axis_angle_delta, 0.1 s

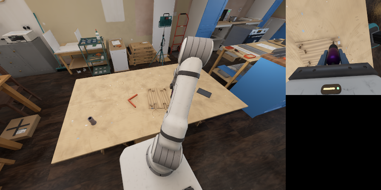R 471 -327 183, -1 -4 -100, -94 33 0, 35. Base. Head -19 48. Camera -1 125 824, 64 -21 -74, -32 -95 0

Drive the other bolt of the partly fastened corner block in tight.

position: -0.1 -0.2 -0.1; gripper: 0.0
base: 0.0 0.0 0.0
head: 0.2 0.0
